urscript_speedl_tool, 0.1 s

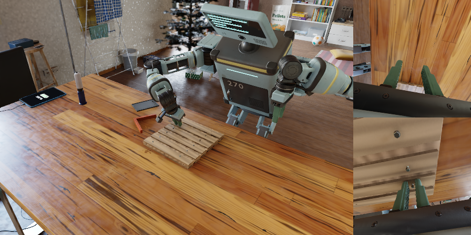R 14 778 1196, 28 89 36, -80 1 60, 14. L 402 551 898, 0 100 1, -63 1 -78, 41. Base. Camera 818, 0 53 85, 100 -1 0

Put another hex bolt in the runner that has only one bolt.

speedl(in_tool([0.000, 0.000, 0.000, 0.00, 0.00, 0.00]), a=5) # right
rq_move(222) # right
speedl(in_tool([0.000, 0.000, 0.000, 0.00, 0.00, 0.00]), a=5) # left
rq_move(159) # left
set_base([0.000, 0.000, 0.00])
